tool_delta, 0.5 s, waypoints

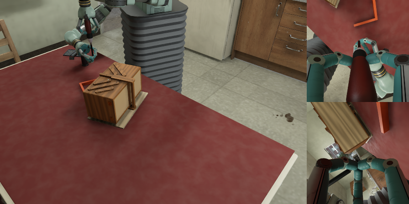R -366 708 1347, 68 27 -68, 51 49 71, 0, tips 0 -8 131, 7 4 132, -6 4 132. L -361 548 1350, 1 100 -2, -76 -1 -65, 27, tips 0 26 132, 17 -9 131, -17 -9 131. Base. Camera 835, 0 61 79, 100 1 0

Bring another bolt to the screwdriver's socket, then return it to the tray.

R500500500t500503499i496498498m502497499 L498500501500501470485t500486491i482511484m517511486 B500500500
